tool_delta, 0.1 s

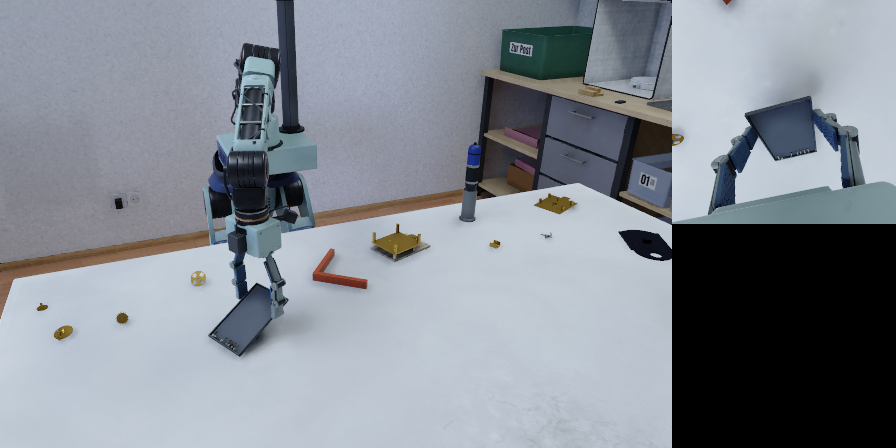R -163 602 911, 0 100 -1, 75 0 -66, 96. Base. Camera 663, 0 43 90, 100 1 0

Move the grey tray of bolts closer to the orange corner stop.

R514487498500500503485 B500500500
